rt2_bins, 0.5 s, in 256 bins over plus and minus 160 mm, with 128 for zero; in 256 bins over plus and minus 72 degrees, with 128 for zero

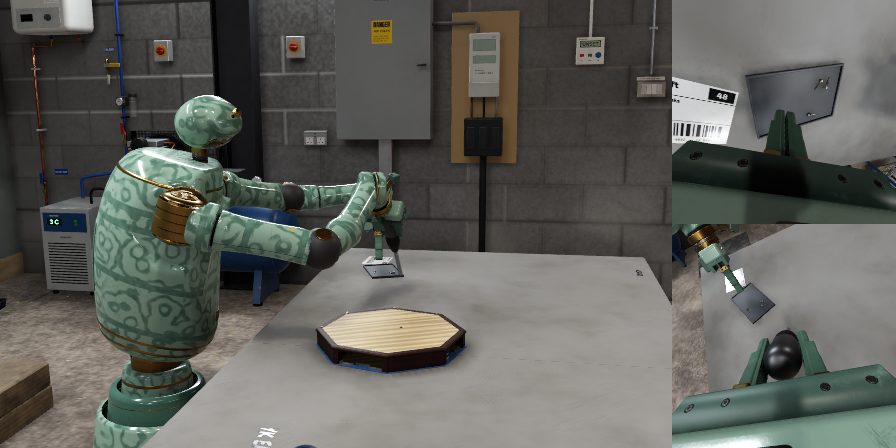R 619 146 942, 30 68 -67, 90 -43 -3, 36. L 609 453 801, -3 -40 -91, -15 -90 40, 2. Base. Camera 417 -1952 1373, 3 98 -19, 100 -3 -2

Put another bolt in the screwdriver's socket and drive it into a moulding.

0 107 207 112 153 120 136 195 136 130 123 133 161 215 255 128 128 128
